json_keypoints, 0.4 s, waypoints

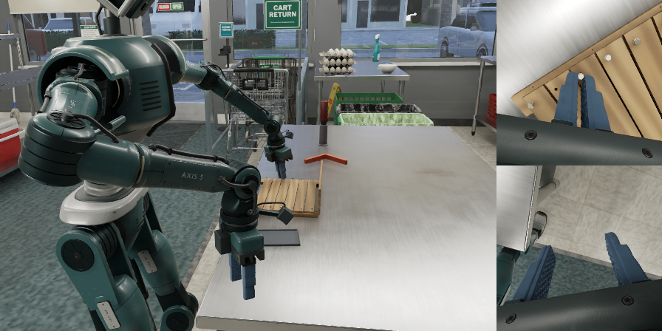R 374 -335 151, 0 0 -100, 50 -87 0, 56. L 391 580 40, 15 14 -98, 68 -73 0, 6. Base. Camera 496 -1068 631, -13 94 -32, 99 13 -2
{"right": {"points": [374.0, -335.8, 270.9, 355.4, -302.3, 151.1, 393.2, -368.2, 150.8]}, "left": {"points": [373.3, 562.9, 157.5, 399.9, 570.0, 40.0, 382.1, 589.0, 40.0]}, "base": [0.0, 0.0, 0.000]}

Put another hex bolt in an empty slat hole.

{"right": {"points": [374.2, -335.0, 271.0, 355.7, -301.8, 151.0, 393.4, -367.7, 151.0]}, "left": {"points": [376.9, 566.3, 154.4, 401.4, 575.4, 36.8, 387.4, 590.3, 36.8]}}
